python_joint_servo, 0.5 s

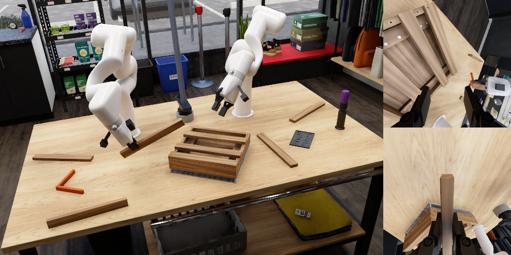R joints 63 11 -77 124 29 78 62, 446 -331 168, -24 39 -89, -97 -5 24, 15. L joints 71 -31 -40 154 14 11 45, 432 66 254, 35 -61 -71, 35 -62 71, 53. Camera 1753 -376 946, -85 20 -49, 26 96 -6
right.servo_j([1.103, 0.184, -1.352, 2.160, 0.509, 1.360, 1.081])
right.gripper.move(0.015)
left.servo_j([1.247, -0.536, -0.698, 2.689, 0.244, 0.184, 0.793])
left.gripper.move(0.053)

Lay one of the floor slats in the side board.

right.servo_j([1.575, 0.138, -1.647, 2.220, 0.614, 1.381, 1.583])
right.gripper.move(0.000)
left.servo_j([1.245, -0.536, -0.696, 2.689, 0.244, 0.185, 0.795])
